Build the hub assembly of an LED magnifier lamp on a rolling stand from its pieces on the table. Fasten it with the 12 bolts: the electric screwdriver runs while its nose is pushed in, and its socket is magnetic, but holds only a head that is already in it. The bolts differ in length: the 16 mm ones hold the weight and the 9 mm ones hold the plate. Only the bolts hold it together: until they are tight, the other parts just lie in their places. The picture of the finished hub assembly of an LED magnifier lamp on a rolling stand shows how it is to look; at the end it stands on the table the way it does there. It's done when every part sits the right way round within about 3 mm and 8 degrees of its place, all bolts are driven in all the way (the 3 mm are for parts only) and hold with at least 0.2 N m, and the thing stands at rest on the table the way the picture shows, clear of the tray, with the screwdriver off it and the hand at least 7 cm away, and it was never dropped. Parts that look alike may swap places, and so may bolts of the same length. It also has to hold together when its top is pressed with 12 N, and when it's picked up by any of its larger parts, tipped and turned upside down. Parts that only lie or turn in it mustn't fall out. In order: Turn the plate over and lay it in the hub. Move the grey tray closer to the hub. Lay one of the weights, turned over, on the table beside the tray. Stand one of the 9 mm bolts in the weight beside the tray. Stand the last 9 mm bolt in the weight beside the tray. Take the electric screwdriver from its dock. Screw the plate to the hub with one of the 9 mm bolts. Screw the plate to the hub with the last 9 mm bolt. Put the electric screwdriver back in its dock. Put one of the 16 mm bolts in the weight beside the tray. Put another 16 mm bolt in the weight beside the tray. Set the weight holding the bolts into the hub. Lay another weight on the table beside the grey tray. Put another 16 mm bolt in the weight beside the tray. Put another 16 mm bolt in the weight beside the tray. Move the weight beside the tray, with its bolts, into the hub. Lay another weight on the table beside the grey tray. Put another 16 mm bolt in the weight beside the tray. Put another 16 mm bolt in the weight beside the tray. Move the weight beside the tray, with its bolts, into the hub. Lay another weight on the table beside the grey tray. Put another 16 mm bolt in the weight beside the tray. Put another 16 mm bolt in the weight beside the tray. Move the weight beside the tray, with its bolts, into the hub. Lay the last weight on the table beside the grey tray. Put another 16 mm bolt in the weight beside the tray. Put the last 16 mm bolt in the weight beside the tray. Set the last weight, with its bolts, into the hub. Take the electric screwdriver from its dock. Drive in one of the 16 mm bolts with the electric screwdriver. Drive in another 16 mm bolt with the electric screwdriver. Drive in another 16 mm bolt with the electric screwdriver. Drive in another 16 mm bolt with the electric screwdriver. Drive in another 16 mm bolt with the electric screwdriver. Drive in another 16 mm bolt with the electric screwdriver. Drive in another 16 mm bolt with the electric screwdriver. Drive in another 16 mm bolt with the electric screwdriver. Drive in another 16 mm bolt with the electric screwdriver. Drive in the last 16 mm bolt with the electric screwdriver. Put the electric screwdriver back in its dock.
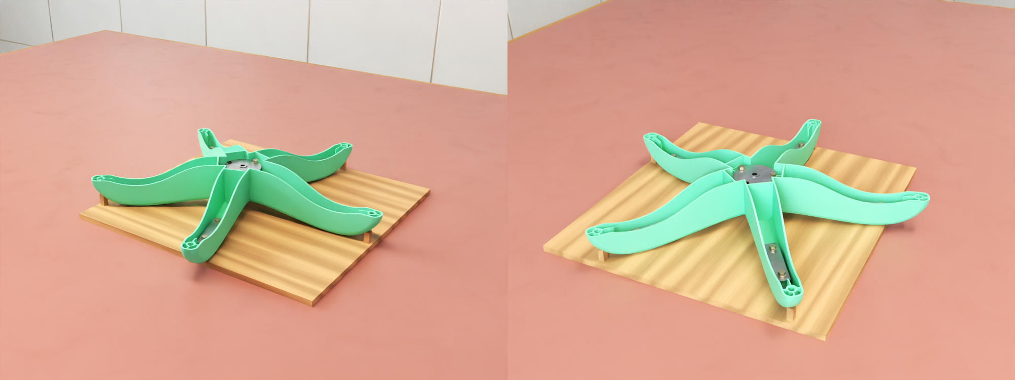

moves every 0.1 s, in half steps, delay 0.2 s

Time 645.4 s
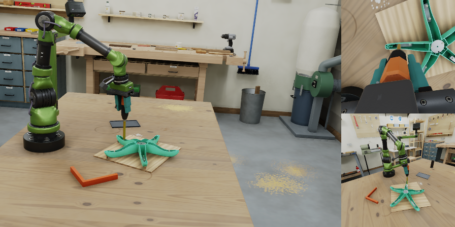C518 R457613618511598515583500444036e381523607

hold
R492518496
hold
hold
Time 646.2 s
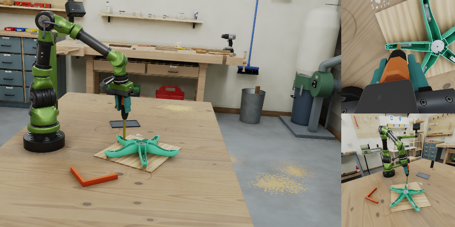C518 R457613618510598514583499444036e381523607

R492520496
hold
hold
hold
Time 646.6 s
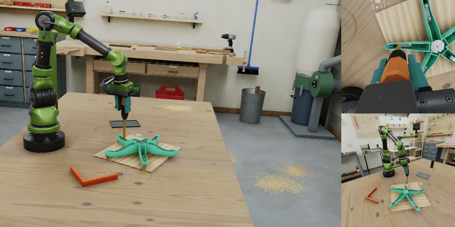C518 R457613618510598514583499444036e381523607

hold
hold
R492522496
hold
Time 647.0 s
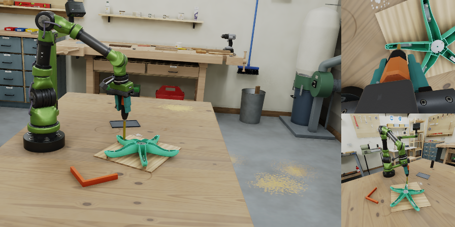C518 R457613618510598514583499444036e381523607

R500498500500500500500
hold
hold
hold
